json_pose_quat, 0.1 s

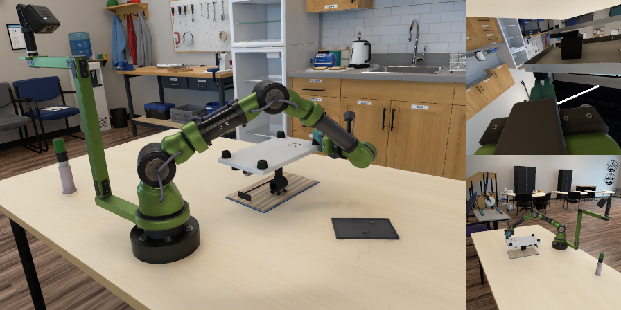R 541 -132 932, 50 87 2, -87 50 0, 6. Camera -481 -666 1258, 71 63 -32, 65 -76 -6
{"arm": {"position": [0.541, -0.132, 0.932], "rotation": [0.618, -0.349, 0.607, 0.357], "gripper": 0.006}}

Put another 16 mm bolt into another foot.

{"arm": {"position": [0.541, -0.132, 0.931], "gripper": 0.021}}
